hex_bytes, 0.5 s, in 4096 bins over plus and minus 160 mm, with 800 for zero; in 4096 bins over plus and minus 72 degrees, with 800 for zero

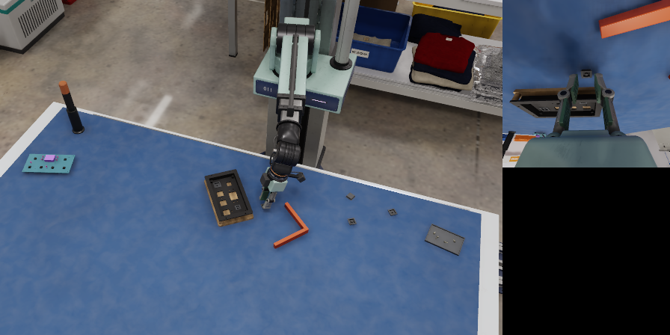R 69 1357 1051, -26 96 -8, 29 0 -96, 27. Base. Camera 1390, 1 75 66, 100 -1 0

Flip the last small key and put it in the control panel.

7FC7FE8067F292B803A75800800800
